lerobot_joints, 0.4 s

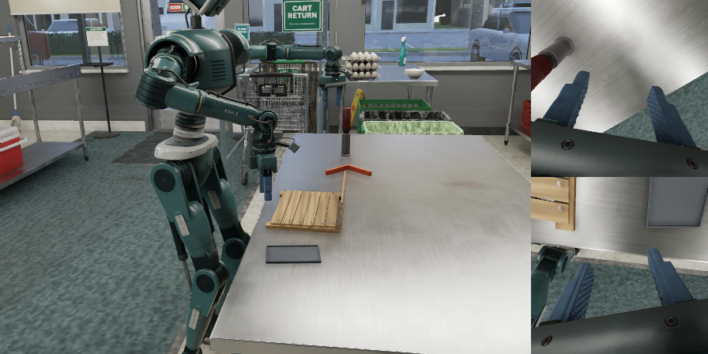R joints 79 72 -103 114 77 -70 15, 375 -335 151, 0 0 -100, 50 -87 0, 56. L joints 65 82 -66 94 87 -90 -29, 407 492 262, 0 0 -100, -65 -76 0, 61. Torso joints 477. Base. Camera 790 -1569 631, -30 90 -32, 95 31 -2
{"right_j1.pos": 78.9, "right_j2.pos": 72.2, "right_j3.pos": -102.9, "right_j4.pos": 113.9, "right_j5.pos": 76.7, "right_j6.pos": -70.0, "right_j7.pos": 14.7, "right_grip.pos": 51, "left_j1.pos": 65.2, "left_j2.pos": 82.0, "left_j3.pos": -66.1, "left_j4.pos": 94.3, "left_j5.pos": 86.7, "left_j6.pos": -89.7, "left_j7.pos": -29.1, "left_grip.pos": 55, "t1.pos": 477.2, "forward.pos": 0.0, "left.pos": 0.0, "turn_left.pos": 0.0}

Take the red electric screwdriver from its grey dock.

{"right_j1.pos": 78.9, "right_j2.pos": 72.1, "right_j3.pos": -103.0, "right_j4.pos": 113.9, "right_j5.pos": 76.7, "right_j6.pos": -70.0, "right_j7.pos": 14.7, "right_grip.pos": 51, "left_j1.pos": 67.8, "left_j2.pos": 77.7, "left_j3.pos": -66.0, "left_j4.pos": 70.7, "left_j5.pos": 85.0, "left_j6.pos": -90.7, "left_j7.pos": -53.8, "left_grip.pos": 59, "t1.pos": 477.3, "forward.pos": 0.0, "left.pos": 0.0, "turn_left.pos": 0.0}
